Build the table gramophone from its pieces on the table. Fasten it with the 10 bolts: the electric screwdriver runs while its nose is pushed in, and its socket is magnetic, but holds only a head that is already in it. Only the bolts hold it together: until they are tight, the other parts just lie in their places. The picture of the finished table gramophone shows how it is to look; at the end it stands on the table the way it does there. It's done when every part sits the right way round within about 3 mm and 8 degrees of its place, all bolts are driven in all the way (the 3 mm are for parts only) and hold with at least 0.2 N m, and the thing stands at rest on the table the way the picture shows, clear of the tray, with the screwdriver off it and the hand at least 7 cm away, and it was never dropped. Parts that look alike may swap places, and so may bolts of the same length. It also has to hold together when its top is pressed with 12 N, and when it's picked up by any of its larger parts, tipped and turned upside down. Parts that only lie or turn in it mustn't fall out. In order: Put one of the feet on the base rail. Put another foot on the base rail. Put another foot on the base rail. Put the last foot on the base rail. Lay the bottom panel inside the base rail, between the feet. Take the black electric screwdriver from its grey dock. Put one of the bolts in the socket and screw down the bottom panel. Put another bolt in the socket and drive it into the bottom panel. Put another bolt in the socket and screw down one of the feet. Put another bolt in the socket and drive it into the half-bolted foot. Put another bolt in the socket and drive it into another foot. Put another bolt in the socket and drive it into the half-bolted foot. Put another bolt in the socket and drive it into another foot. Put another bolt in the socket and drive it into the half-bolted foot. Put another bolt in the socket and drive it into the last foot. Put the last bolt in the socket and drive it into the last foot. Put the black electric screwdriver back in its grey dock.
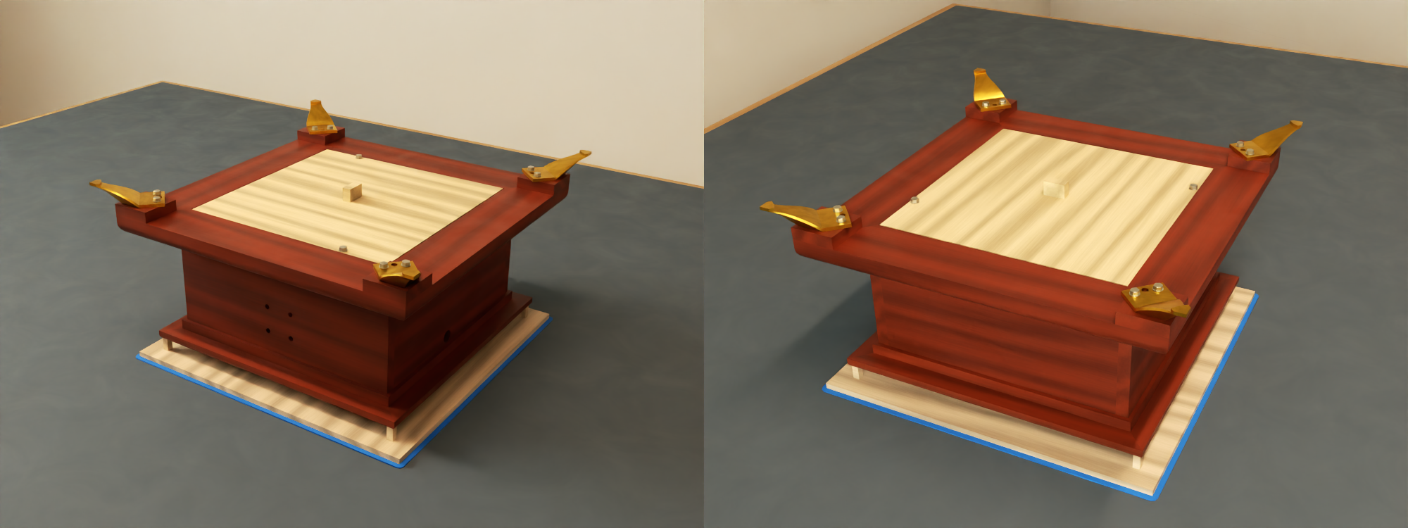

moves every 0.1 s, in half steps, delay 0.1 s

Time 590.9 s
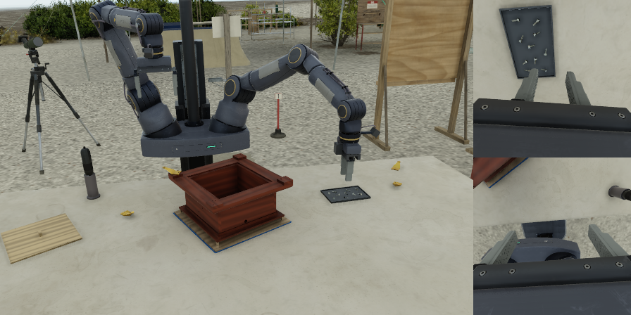C522 R432570584500600500401500485110e379505641 L590638553499600499505499400042e561548619

R501500498 B523513537
L503502499502500501500 B532518551
B538522562
L502500501 B540524567
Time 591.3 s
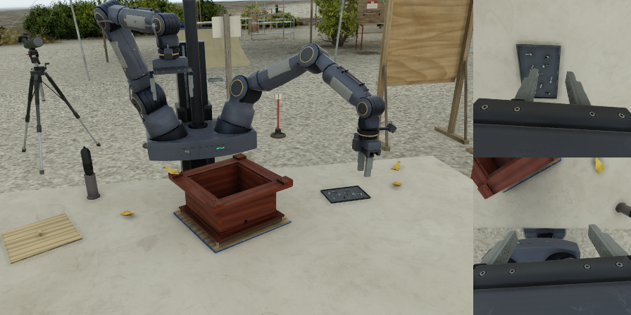C522 R454570570501600500404500472110e394505620 L615638563500600500519500402042e577549624

B539524565
B536521559
B530517549
B520512534
